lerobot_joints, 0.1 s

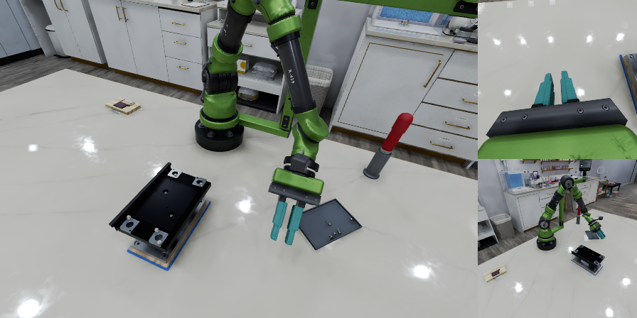R joints -46 26 15 124 -111 53 -62, 345 303 94, 77 5 -63, 13 -99 8, 18. Camera 607 294 500, -70 -25 -67, -38 92 6
{"j1.pos": -45.8, "j2.pos": 26.4, "j3.pos": 15.0, "j4.pos": 123.6, "j5.pos": -111.3, "j6.pos": 52.9, "j7.pos": -62.1, "grip.pos": 19}

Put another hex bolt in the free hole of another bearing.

{"j1.pos": -44.3, "j2.pos": 25.5, "j3.pos": 18.1, "j4.pos": 122.0, "j5.pos": -103.6, "j6.pos": 45.8, "j7.pos": -70.1, "grip.pos": 19}
